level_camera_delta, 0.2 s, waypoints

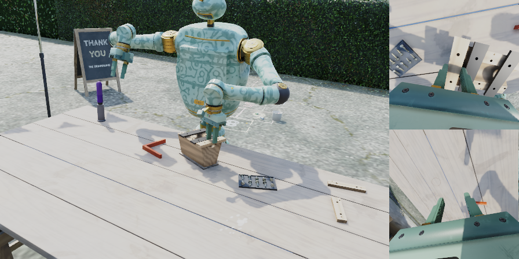R -360 385 1621, -17 94 -29, 63 34 70, 48. L 96 560 1287, 0 100 1, -60 0 80, 30. Base. Camera 692, 2 38 93, 100 -4 0

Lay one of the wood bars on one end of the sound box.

R500500500 L500502500500500500490 B500500500
